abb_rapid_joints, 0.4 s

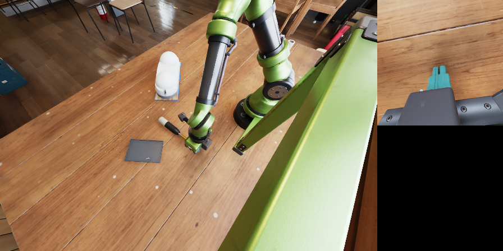R joints -18 37 61 129 -62 50 -81, 101 299 24, -2 0 -100, -1 100 0, 2. Camera 21 451 527, 30 -36 -88, -77 -64 0
MoveAbsJ [-18.3,36.9,60.9,128.8,-61.6,49.9,-80.7], vmax, fine, tool0;
g_MoveTo 1.7;

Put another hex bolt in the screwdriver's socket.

MoveAbsJ [-13.1,41.3,63.2,126.1,-57.6,51.8,-89.3], vmax, fine, tool0;
g_MoveTo 0.0;
